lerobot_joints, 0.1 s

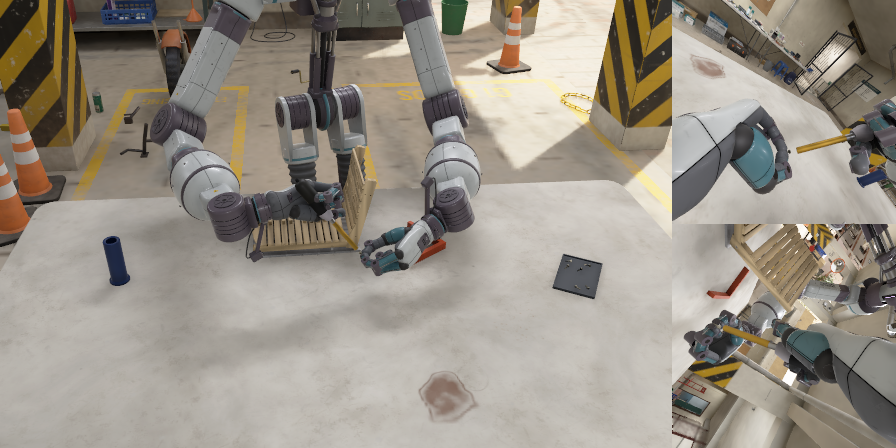R joints 19 37 -7 84 -43 77 -5, 647 -270 248, 74 66 17, -67 74 4, 0, tips 85 117 98, 31 59 101, 7 49 87. L joints 39 6 -40 65 89 -51 6, 648 -230 90, -48 -80 -35, -87 48 11, 0, tips 25 -50 133, 28 -65 135, 9 -55 83. Torso joints 561. Base. Camera 1711 -815 966, -75 37 -54, 44 90 0
{"right_j1.pos": 19.4, "right_j2.pos": 37.3, "right_j3.pos": -7.2, "right_j4.pos": 83.9, "right_j5.pos": -42.6, "right_j6.pos": 77.3, "right_j7.pos": -4.7, "right_grip.pos": 0, "right_thumb_x.pos": 85.3, "right_thumb_y.pos": 117.0, "right_thumb_z.pos": 97.6, "right_index_x.pos": 31.3, "right_index_y.pos": 58.7, "right_index_z.pos": 100.8, "right_middle_x.pos": 6.8, "right_middle_y.pos": 48.9, "right_middle_z.pos": 86.8, "left_j1.pos": 39.3, "left_j2.pos": 5.6, "left_j3.pos": -39.9, "left_j4.pos": 65.3, "left_j5.pos": 89.5, "left_j6.pos": -50.5, "left_j7.pos": 5.9, "left_grip.pos": 0, "left_thumb_x.pos": 24.9, "left_thumb_y.pos": -49.6, "left_thumb_z.pos": 133.4, "left_index_x.pos": 28.3, "left_index_y.pos": -65.0, "left_index_z.pos": 135.1, "left_middle_x.pos": 8.9, "left_middle_y.pos": -54.6, "left_middle_z.pos": 83.2, "t1.pos": 560.9, "forward.pos": 0.0, "left.pos": 0.0, "turn_left.pos": 0.0}

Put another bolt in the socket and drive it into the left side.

{"right_j1.pos": 19.4, "right_j2.pos": 37.5, "right_j3.pos": -7.3, "right_j4.pos": 84.1, "right_j5.pos": -42.6, "right_j6.pos": 77.2, "right_j7.pos": -4.4, "right_grip.pos": 0, "right_thumb_x.pos": 83.3, "right_thumb_y.pos": 117.6, "right_thumb_z.pos": 98.3, "right_index_x.pos": 31.5, "right_index_y.pos": 58.1, "right_index_z.pos": 96.8, "right_middle_x.pos": 7.4, "right_middle_y.pos": 51.1, "right_middle_z.pos": 80.9, "left_j1.pos": 39.3, "left_j2.pos": 5.6, "left_j3.pos": -39.9, "left_j4.pos": 65.3, "left_j5.pos": 89.5, "left_j6.pos": -50.5, "left_j7.pos": 5.9, "left_grip.pos": 0, "left_thumb_x.pos": 25.6, "left_thumb_y.pos": -51.7, "left_thumb_z.pos": 132.4, "left_index_x.pos": 28.8, "left_index_y.pos": -62.0, "left_index_z.pos": 133.0, "left_middle_x.pos": 8.9, "left_middle_y.pos": -54.6, "left_middle_z.pos": 83.2, "t1.pos": 561.0, "forward.pos": 0.1, "left.pos": 0.0, "turn_left.pos": 0.0}
